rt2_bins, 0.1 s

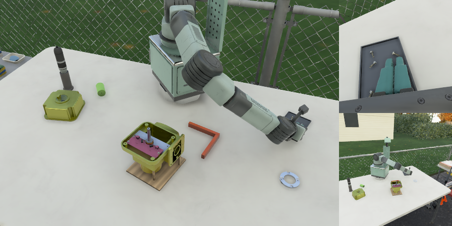R -293 435 21, -82 -28 -50, -33 94 0, 6. Camera 514 995 810, -32 -69 -65, -91 42 0

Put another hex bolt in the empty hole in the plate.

0 128 128 133 128 128 128 254
